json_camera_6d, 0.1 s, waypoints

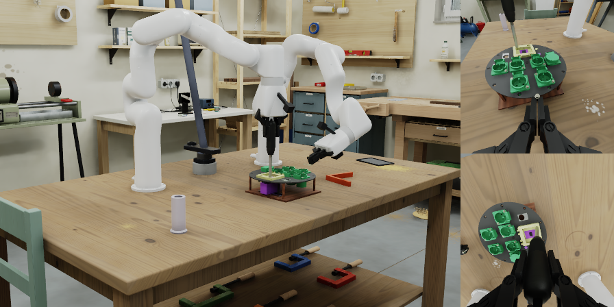R 139 -80 1863, -1 99 17, -84 8 -53, 31. L 315 16 2072, -78 51 -36, -49 -16 86, 2. Camera 498, 0 -98 -18
{"right": {"position": [0.139, -0.080, 1.863], "rotation": [0.538, 0.143, -0.831, -0.843, 0.084, -0.531], "gripper": 0.031}, "left": {"position": [0.315, 0.016, 2.072], "rotation": [-0.379, -0.845, -0.377, -0.493, -0.161, 0.855], "gripper": 0.002}}

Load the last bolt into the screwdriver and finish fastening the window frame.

{"right": {"position": [0.137, -0.079, 1.863], "rotation": [0.535, 0.139, -0.833, -0.845, 0.084, -0.529], "gripper": 0.000}, "left": {"position": [0.314, 0.017, 2.072], "rotation": [-0.386, -0.840, -0.380, -0.495, -0.159, 0.854], "gripper": 0.000}}
